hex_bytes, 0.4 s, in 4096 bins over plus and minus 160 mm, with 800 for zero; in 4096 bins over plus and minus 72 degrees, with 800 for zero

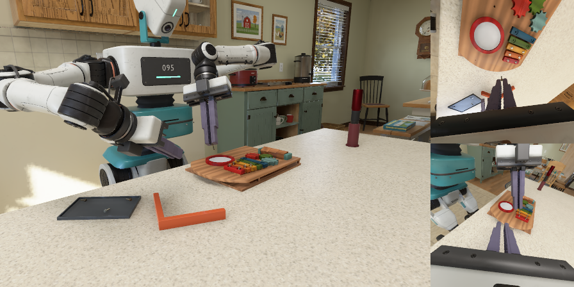R -102 182 635, 44 52 73, 88 -9 -46, 10. L -14 168 704, 6 86 -51, 95 -22 -24, 6. Base. Camera 283, 0 25 97, 100 2 0

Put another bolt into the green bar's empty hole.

70B74A7087EE726B8FEC6A32BEA89E8848376D1EB0800800800
